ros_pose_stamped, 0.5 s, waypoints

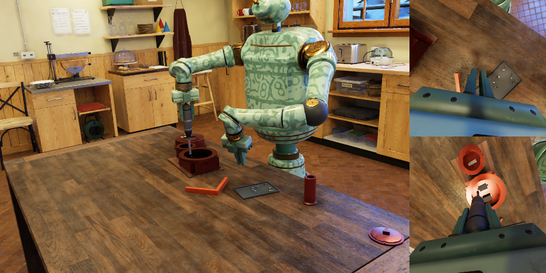R 455 -141 235, -1 0 -100, -94 33 1, 36. L 385 141 93, -32 -15 -93, -31 95 -4, 8. Base. Camera 1233 1222 615, -51 -81 -29, -83 55 -6
right_pose: {position: {x: 0.4546, y: -0.1408, z: 0.2346}, orientation: {x: 0.577, y: -0.817, z: -0.003, w: 0.005}}
right_gripper: {position: 0.0356}
left_pose: {position: {x: 0.3848, y: 0.1411, z: 0.0934}, orientation: {x: 0.152, y: -0.972, z: 0.050, w: 0.174}}
left_gripper: {position: 0.0083}
base: {forward: 0.0000, left: 0.0000, turn_left: 0.000}

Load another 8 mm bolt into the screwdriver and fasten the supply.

right_pose: {position: {x: 0.4547, y: -0.1419, z: 0.2040}, orientation: {x: 0.576, y: -0.817, z: -0.001, w: 0.002}}
right_gripper: {position: 0.0256}
left_pose: {position: {x: 0.3897, y: 0.1599, z: 0.0892}, orientation: {x: -0.236, y: -0.971, z: 0.004, w: 0.028}}
left_gripper: {position: 0.0092}
base: {forward: -0.0001, left: 0.0000, turn_left: 0.000}
